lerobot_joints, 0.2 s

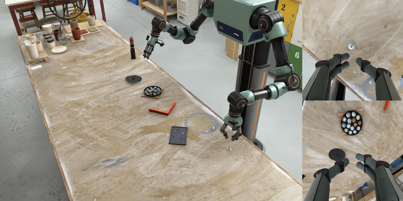R joints 12 31 119 26 -107 -26, 503 -359 255, 36 -9 -93, 73 64 22, 16, tips 0 -17 146, 12 16 147, -12 16 147. L joints -3 35 99 37 -92 145, 411 405 71, 3 -3 -100, 76 -64 4, 15, tips 0 17 145, 12 -16 146, -12 -16 146. Torso joints 781. Base. Camera 1242 1251 1108, -34 -75 -57, -89 45 -6
{"right_j1.pos": 11.6, "right_j2.pos": 31.0, "right_j3.pos": 119.3, "right_j4.pos": 26.3, "right_j5.pos": -106.8, "right_j6.pos": -26.5, "right_grip.pos": 13, "right_thumb_x.pos": 0.0, "right_thumb_y.pos": -17.1, "right_thumb_z.pos": 145.5, "right_index_x.pos": 11.5, "right_index_y.pos": 15.7, "right_index_z.pos": 146.7, "right_middle_x.pos": -11.5, "right_middle_y.pos": 16.4, "right_middle_z.pos": 146.6, "left_j1.pos": -3.4, "left_j2.pos": 35.3, "left_j3.pos": 99.1, "left_j4.pos": 36.9, "left_j5.pos": -91.7, "left_j6.pos": 145.1, "left_grip.pos": 12, "left_thumb_x.pos": 0.0, "left_thumb_y.pos": 16.6, "left_thumb_z.pos": 145.4, "left_index_x.pos": 11.5, "left_index_y.pos": -15.8, "left_index_z.pos": 146.5, "left_middle_x.pos": -11.5, "left_middle_y.pos": -15.8, "left_middle_z.pos": 146.5, "t1.pos": 781.0, "forward.pos": 0.0, "left.pos": 0.0, "turn_left.pos": 0.0}

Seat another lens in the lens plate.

{"right_j1.pos": 11.7, "right_j2.pos": 30.9, "right_j3.pos": 119.3, "right_j4.pos": 26.2, "right_j5.pos": -106.8, "right_j6.pos": -26.5, "right_grip.pos": 13, "right_thumb_x.pos": 0.0, "right_thumb_y.pos": -17.5, "right_thumb_z.pos": 145.1, "right_index_x.pos": 11.5, "right_index_y.pos": 16.1, "right_index_z.pos": 146.8, "right_middle_x.pos": -11.5, "right_middle_y.pos": 16.8, "right_middle_z.pos": 146.6, "left_j1.pos": -2.2, "left_j2.pos": 34.2, "left_j3.pos": 94.4, "left_j4.pos": 35.7, "left_j5.pos": -89.2, "left_j6.pos": 142.3, "left_grip.pos": 13, "left_thumb_x.pos": 0.0, "left_thumb_y.pos": 16.9, "left_thumb_z.pos": 145.5, "left_index_x.pos": 11.5, "left_index_y.pos": -15.5, "left_index_z.pos": 146.2, "left_middle_x.pos": -11.5, "left_middle_y.pos": -15.5, "left_middle_z.pos": 146.2, "t1.pos": 781.0, "forward.pos": 0.0, "left.pos": 0.0, "turn_left.pos": 0.0}
